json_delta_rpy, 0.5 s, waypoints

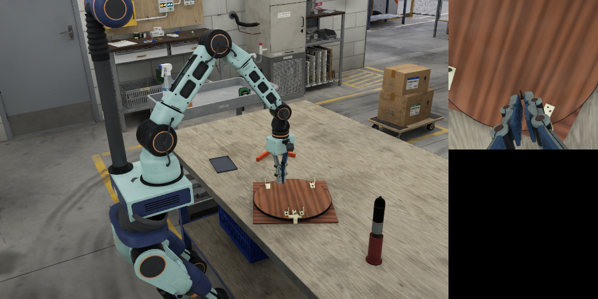R 496 -24 826, 0 0 -100, -99 -13 0, 6. Base. Camera -314 -1274 1635, 38 83 -41, 90 -44 -6

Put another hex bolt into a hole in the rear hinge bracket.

{"arm": {"position": {"x": 7.8, "y": -23.4, "z": -26.8}, "rotation": {"roll": 0.0, "pitch": -0.1, "yaw": -14.1}}}
